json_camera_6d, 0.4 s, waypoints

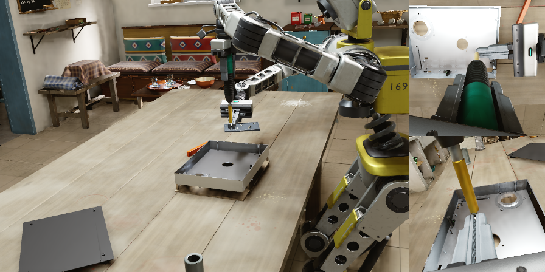R 93 -38 1522, -22 60 -77, -96 -2 26, 2. L 77 -196 1450, 7 93 35, 58 -32 75, 32. Base. Camera 647, -7 -94 -34
{"right": {"position": [0.093, -0.038, 1.522], "rotation": [-0.143, -0.796, -0.588, -0.965, -0.020, 0.262], "gripper": 0.002}, "left": {"position": [0.077, -0.196, 1.450], "rotation": [-0.809, -0.156, 0.567, 0.585, -0.320, 0.745], "gripper": 0.032}, "base": [0.000, 0.000, 0.000]}

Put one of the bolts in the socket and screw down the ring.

{"right": {"position": [0.093, -0.039, 1.522], "rotation": [-0.142, -0.799, -0.585, -0.965, -0.020, 0.262], "gripper": 0.000}, "left": {"position": [0.077, -0.195, 1.451], "rotation": [-0.480, -0.276, 0.833, 0.875, -0.226, 0.429], "gripper": 0.000}, "base": [0.000, 0.000, -0.001]}
